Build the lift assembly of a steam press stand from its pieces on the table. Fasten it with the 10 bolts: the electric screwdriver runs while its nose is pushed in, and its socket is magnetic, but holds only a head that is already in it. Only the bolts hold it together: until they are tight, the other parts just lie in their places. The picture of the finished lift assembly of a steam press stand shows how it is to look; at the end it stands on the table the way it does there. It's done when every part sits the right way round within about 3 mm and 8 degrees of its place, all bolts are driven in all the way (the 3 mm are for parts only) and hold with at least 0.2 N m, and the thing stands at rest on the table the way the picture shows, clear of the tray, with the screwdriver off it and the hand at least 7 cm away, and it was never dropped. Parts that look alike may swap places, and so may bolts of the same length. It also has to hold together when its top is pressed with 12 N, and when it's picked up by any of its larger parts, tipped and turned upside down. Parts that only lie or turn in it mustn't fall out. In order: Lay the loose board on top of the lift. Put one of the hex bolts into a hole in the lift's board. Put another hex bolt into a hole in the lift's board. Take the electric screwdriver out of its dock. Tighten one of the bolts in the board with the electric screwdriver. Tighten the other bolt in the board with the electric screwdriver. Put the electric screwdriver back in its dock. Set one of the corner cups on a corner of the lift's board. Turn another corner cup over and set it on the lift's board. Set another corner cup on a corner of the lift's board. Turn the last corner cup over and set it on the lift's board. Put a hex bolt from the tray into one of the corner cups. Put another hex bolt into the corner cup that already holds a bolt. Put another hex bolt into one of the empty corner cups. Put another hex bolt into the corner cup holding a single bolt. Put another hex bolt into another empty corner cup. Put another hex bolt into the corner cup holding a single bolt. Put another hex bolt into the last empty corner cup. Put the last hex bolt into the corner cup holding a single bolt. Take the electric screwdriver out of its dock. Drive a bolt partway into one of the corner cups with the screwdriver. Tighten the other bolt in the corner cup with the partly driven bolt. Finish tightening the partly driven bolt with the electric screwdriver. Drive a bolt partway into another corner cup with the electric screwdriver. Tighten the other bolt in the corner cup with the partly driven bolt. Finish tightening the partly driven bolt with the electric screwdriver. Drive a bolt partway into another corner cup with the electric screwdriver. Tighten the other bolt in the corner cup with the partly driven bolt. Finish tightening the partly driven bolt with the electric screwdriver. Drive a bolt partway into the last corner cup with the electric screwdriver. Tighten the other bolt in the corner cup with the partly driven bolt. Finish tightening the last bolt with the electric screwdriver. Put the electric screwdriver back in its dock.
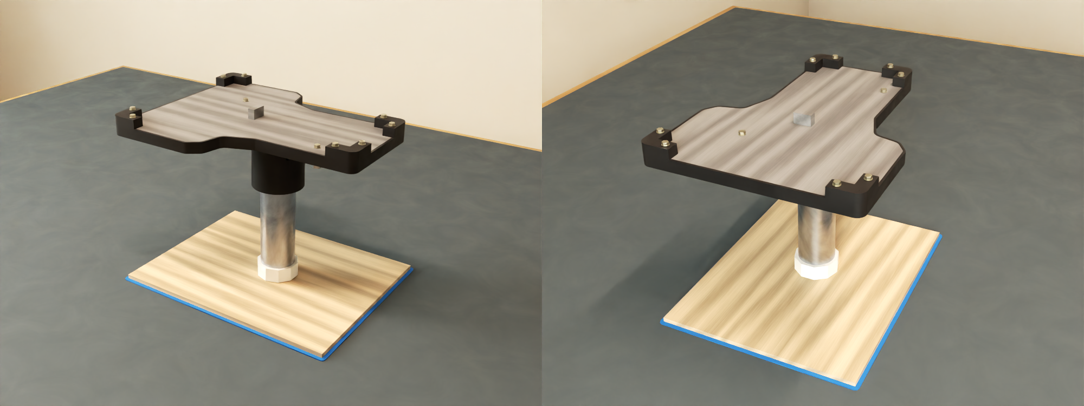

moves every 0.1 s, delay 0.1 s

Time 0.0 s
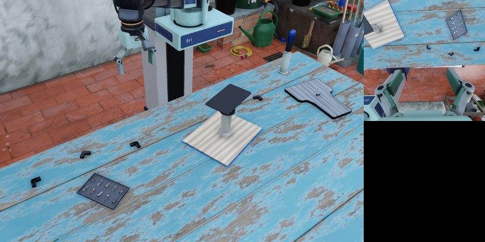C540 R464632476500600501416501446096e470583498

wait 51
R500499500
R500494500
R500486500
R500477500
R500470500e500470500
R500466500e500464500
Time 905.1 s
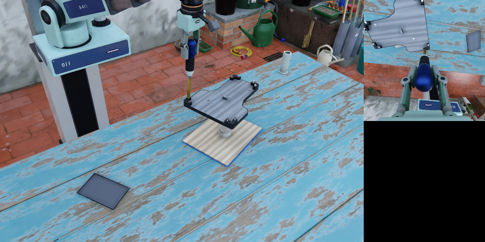C540 R506624487498600503427501432034e487575498

hold
hold
hold
R500503501
R501504501
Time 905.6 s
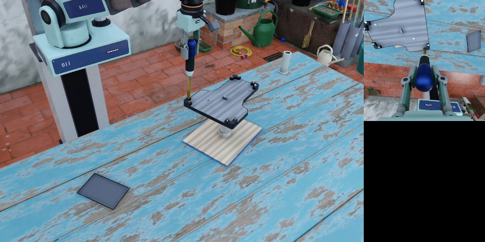C540 R506624487498600503427501432034e487575498

hold
hold
hold
hold
hold
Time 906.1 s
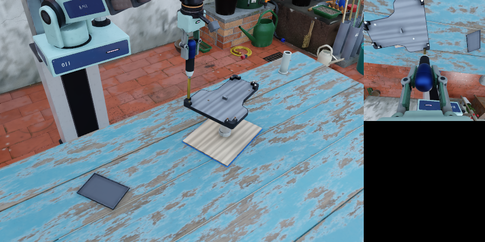C540 R506624487498600503427500432034e487576498

R500504500
hold
hold
hold
hold
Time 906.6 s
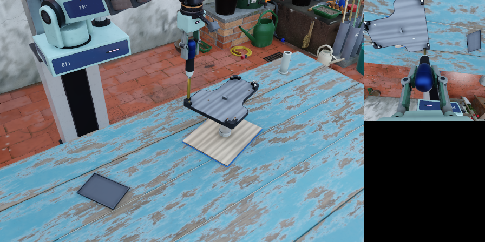C540 R506624487498600503427501432034e487576498

hold
hold
hold
hold
hold
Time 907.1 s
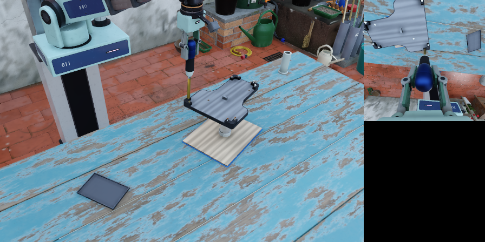C540 R506624487498600503427501432034e487576498

hold
hold
hold
hold
hold
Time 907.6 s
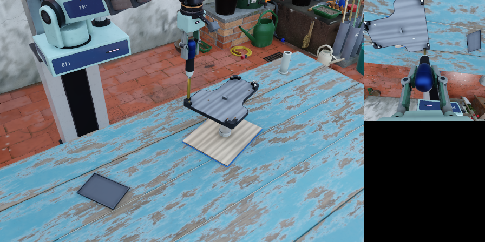C540 R506624487498600503427501432034e487576498

hold
hold
hold
hold
R501502501
R501499501
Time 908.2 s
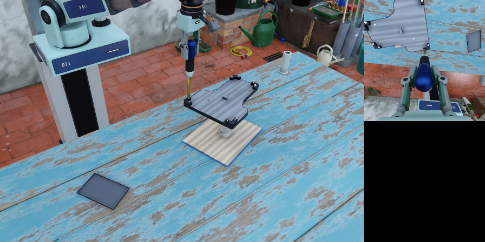C540 R506624487498600503427501432034e487576498

R500496501
R500494500
R500493500
R500492500
R501492497
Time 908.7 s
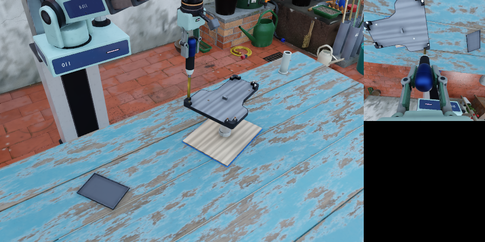C540 R506622487499600503427501432034e487574498

R501491494
R503492488
R504494483
R504498481
R503500483
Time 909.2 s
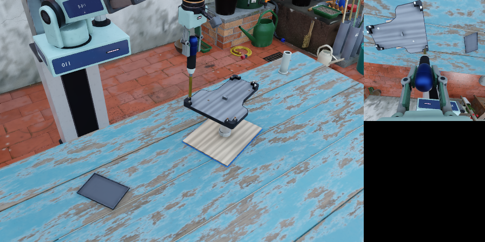C540 R507619482499600503427501432034e488571494

R502501489
hold
hold
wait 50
R499500501
R498501502
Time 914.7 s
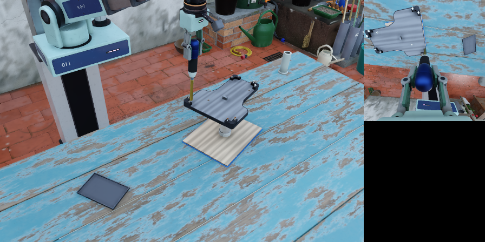C540 R508620478499600503427501432034e489572490

R497502503
R496502504
R496502504
R497502503
hold
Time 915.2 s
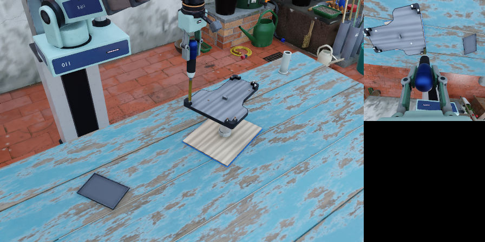C540 R507621480499600503427501432034e488573491

hold
R500500500
hold
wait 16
R499498501
hold
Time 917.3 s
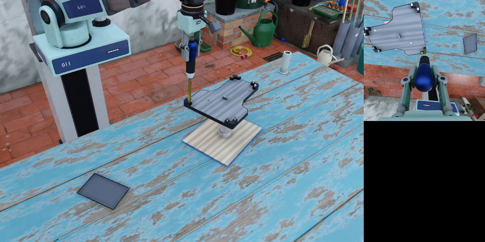C540 R506622480499600503427501432034e488573492

hold
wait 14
R500500500
hold
R500500500
R500500500
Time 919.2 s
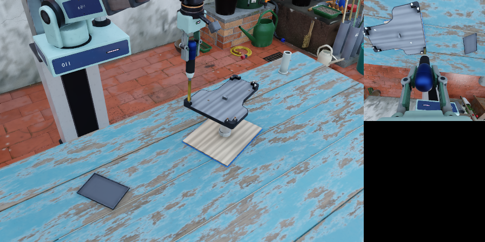C540 R506622480499600503427501432034e487573492

R500501500
R500501500
R500502500
R500502500
R500502500
hold
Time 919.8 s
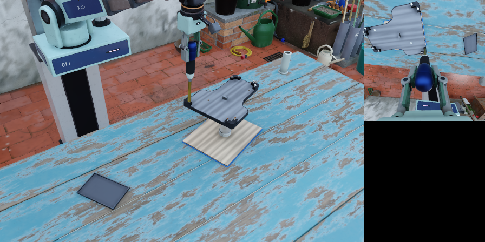C540 R506622480499600503427501432034e488574492

R500503500
hold
hold
hold
hold
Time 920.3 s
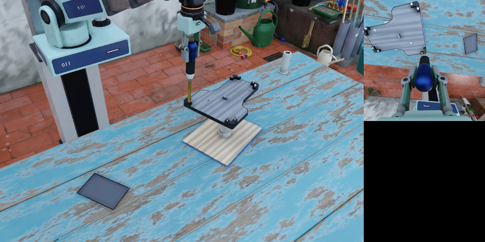C540 R506623480499600503427501432034e488574492

hold
hold
hold
hold
hold
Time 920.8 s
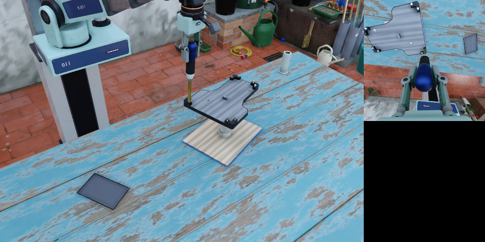C540 R506623480499600503427501432034e488574492

hold
R500503500
hold
hold
R500503500
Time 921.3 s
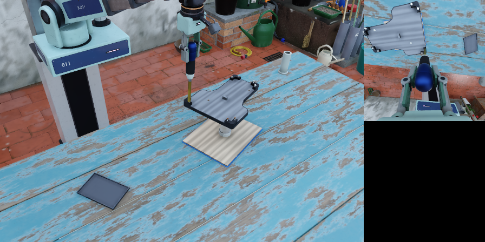C540 R506623480499600503427501432034e488574492

hold
hold
hold
hold
hold
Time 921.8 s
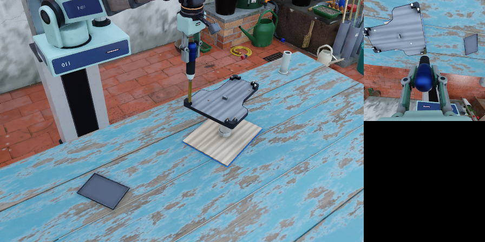C540 R506623480499600503427501432034e487574492

R500502500
hold
hold
R500502501
R500503501
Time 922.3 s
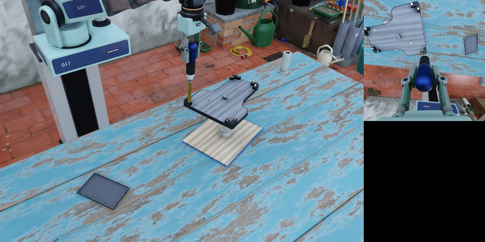C540 R506623480499600503427501432034e488575492

hold
R500503500
hold
R499503500
hold
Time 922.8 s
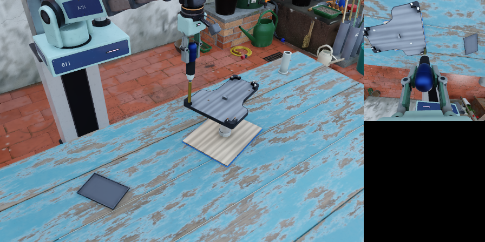C540 R506623480499600503427501432034e488575492

hold
R500503500
hold
hold
hold
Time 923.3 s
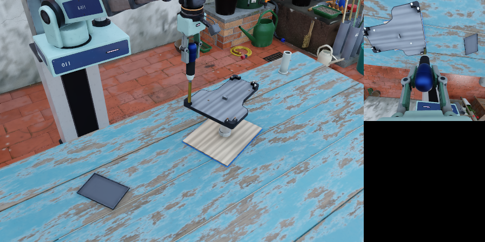C540 R506624480499600503427501432034e487575492

R500503500
hold
hold
R500503500
hold
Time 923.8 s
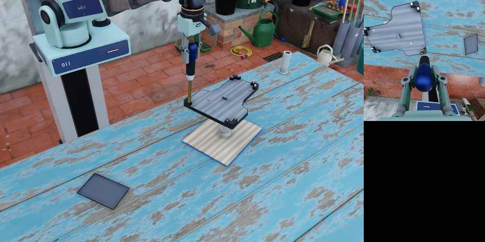C540 R506624480499600503427501432034e488575492

hold
hold
hold
hold
hold
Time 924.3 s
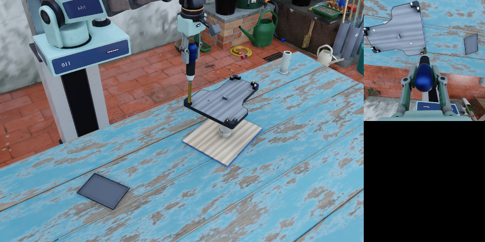C540 R506624480499600503427501432034e488575492

R499503500
hold
hold
hold
R500503500
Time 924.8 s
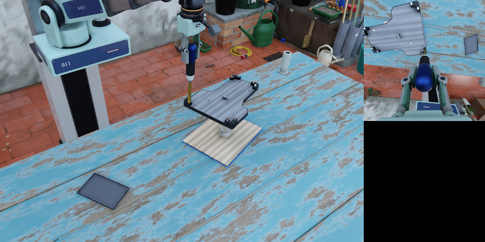C540 R506624480499600503427501432034e487575492

hold
hold
hold
hold
hold
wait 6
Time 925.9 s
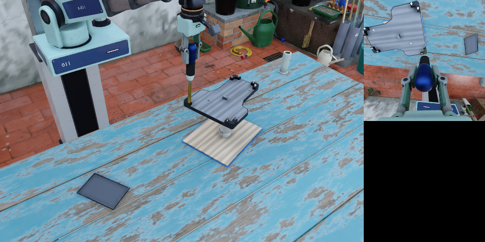C540 R506624480499600503427501432034e487575492

hold
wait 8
R500502500
R500500500
R500497500
R500494500
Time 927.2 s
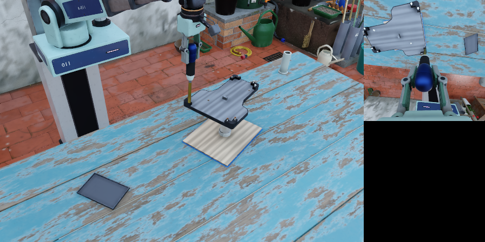C540 R506624480499600503427501432034e487575492

R500494500
R500493500
R504492498
R510491494
R522490485
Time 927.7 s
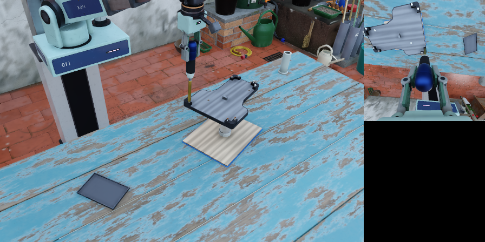C540 R507622480499600503427501432034e488573492

R534491476
R546494469500500501500
R552497466
R553499465500499500500
R552499465
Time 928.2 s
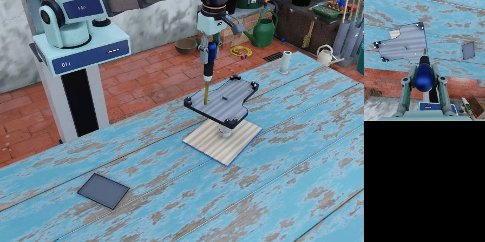C540 R522618469498600503427501432034e504570481

R548498468
R543498471499500499500
R531499479
R518499488
R507499496
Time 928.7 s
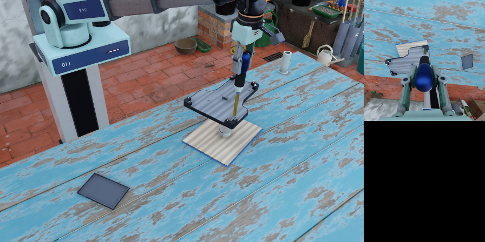C540 R543618455498600503427501431034e525569467

R502499499
hold
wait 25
R499499501
R498499503
R497501505
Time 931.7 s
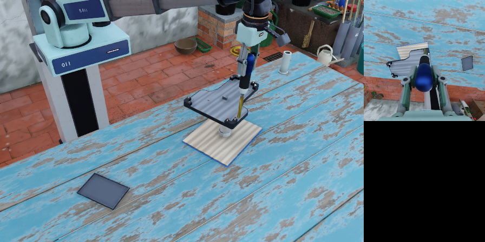C540 R545618454499600503427501431034e526569466

R496502507
R496503507
R496503506
R497502504
R498501501
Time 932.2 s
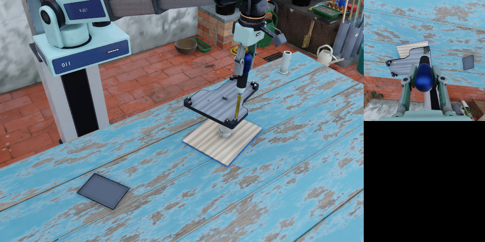C540 R544620456499600503427501431034e525570468

R499500500
hold
hold
hold
hold
hold
hold
hold
hold
hold
hold
hold
hold
hold
hold
hold
hold
hold
R500499501
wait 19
R500500501
hold
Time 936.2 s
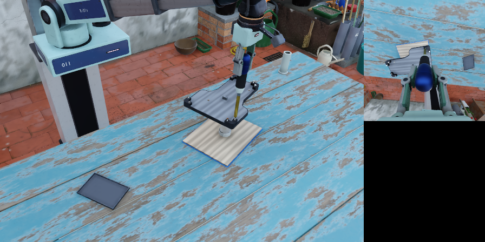C540 R543620457499600503427501431034e524570469

R499501500
R499502500
R498502500
R499501500
hold
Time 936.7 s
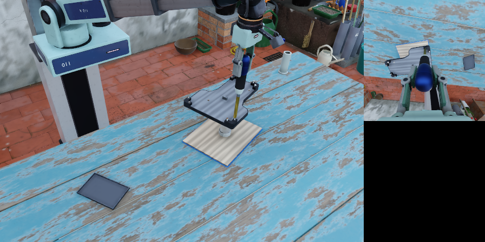C540 R543621457499600503427501431034e524571469

R500501500
hold
R500502501
hold
R500503500
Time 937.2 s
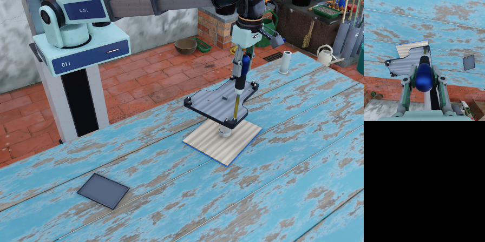C540 R543621457499600502427501431034e524571469

hold
hold
hold
hold
hold
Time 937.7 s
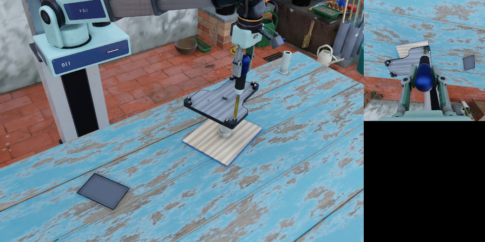C540 R543621457499600502427501431034e524572469

hold
hold
hold
hold
hold
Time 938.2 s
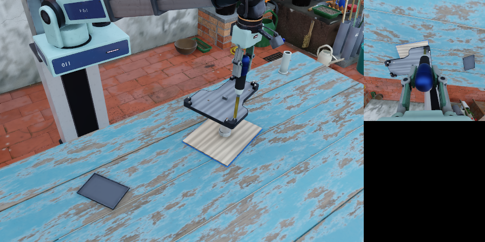C540 R543621457499600502427501431034e524572469

hold
hold
hold
hold
hold
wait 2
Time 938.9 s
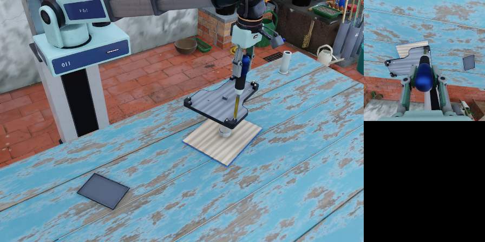C540 R543621457499600503427501431034e524572469

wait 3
R501501500
hold
R501500500
R500499500
hold
R500498501
hold
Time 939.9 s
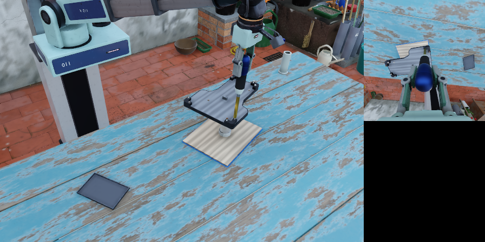C540 R543621457498600503427501431034e524571469

R501498500
R501499498
hold
R500500498
hold
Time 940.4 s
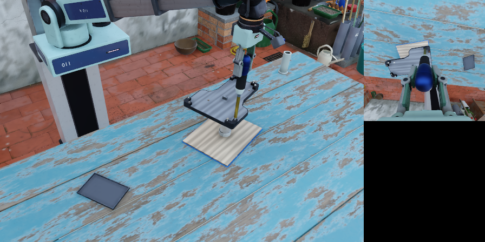C540 R543621457498600503427501431034e524571469

R500499499
hold
hold
hold
hold
hold
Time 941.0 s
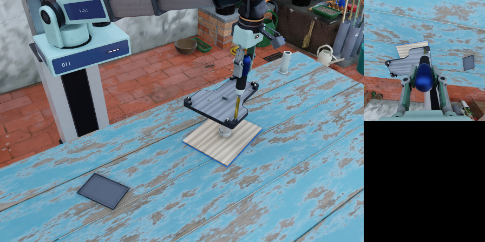C540 R543621456499600503427501431034e524571468

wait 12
R500500501
hold
R500501501
hold
R500501500
R500501500
hold
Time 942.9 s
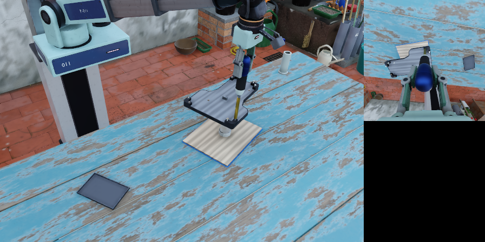C540 R543622457499600503427501431034e524572469

R500502500
hold
hold
R499502500
hold
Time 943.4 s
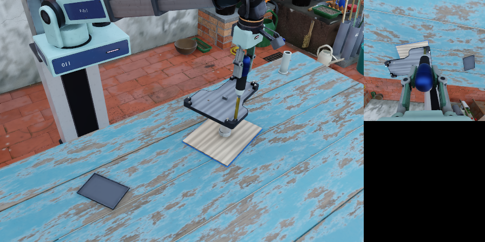C540 R543622457499600503427501431034e524572469

R499502499
R499503499
hold
R500503500
R501502500
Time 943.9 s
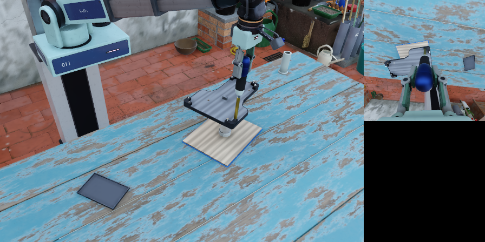C540 R543622457499600503427501431034e524572468

hold
R501503500
R500503501
hold
hold
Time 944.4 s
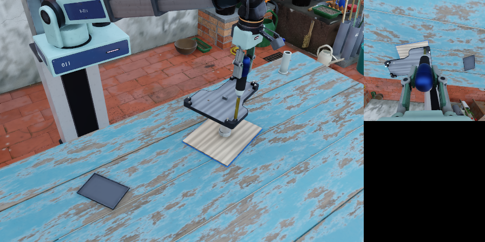C540 R543622457499600503427501431034e524572468

hold
R499503499
R499503499
R500503499
hold
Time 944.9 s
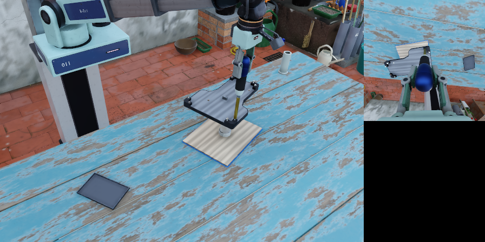C540 R543622457499600503427501431034e524572469

hold
R501504500
hold
R501504499
hold
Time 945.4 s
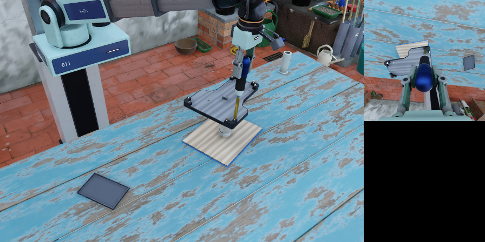C540 R543622457498600503427501431034e524572468

R500504499
hold
hold
hold
hold
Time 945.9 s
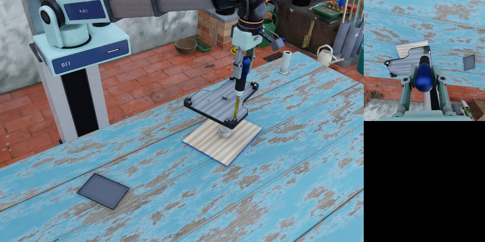C540 R543622457498600503427501431034e524573468

hold
hold
hold
hold
hold
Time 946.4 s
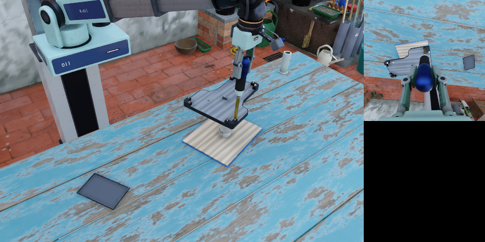C540 R543622457498600503427501431034e524573468

hold
hold
hold
hold
hold
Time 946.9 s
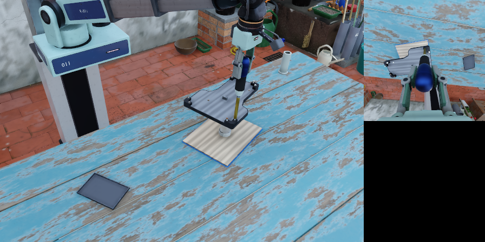C540 R543622457498600503427501431034e524573468

hold
hold
hold
hold
hold
